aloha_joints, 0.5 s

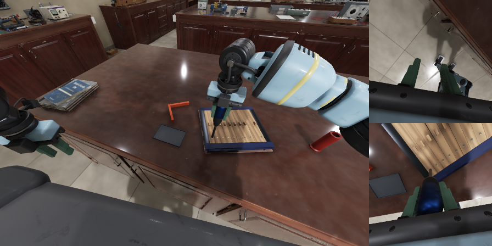R joints 118 16 -82 83 -92 98 -104, 544 -48 183, 0 0 -100, -16 -99 0, 35. L joints 59 112 -38 135 100 -73 51, 300 440 161, 0 0 -100, 34 -94 -1, 40. Torso joints 381. Base. Head 12 50. Camera 200 15 519, 63 13 -76, 20 -98 0
[1.034, 1.957, -0.667, 2.365, 1.737, -1.273, 0.899, 0.37, 2.060, 0.283, -1.429, 1.453, -1.599, 1.702, -1.810, 0.32, 0.381, 0.000, 0.000, 0.000, 0.202, 0.866]

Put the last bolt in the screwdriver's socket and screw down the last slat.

[1.034, 1.957, -0.668, 2.365, 1.737, -1.272, 0.899, 0.37, 2.053, 0.283, -1.433, 1.454, -1.605, 1.695, -1.811, 0.23, 0.381, 0.000, 0.000, 0.000, 0.201, 0.866]
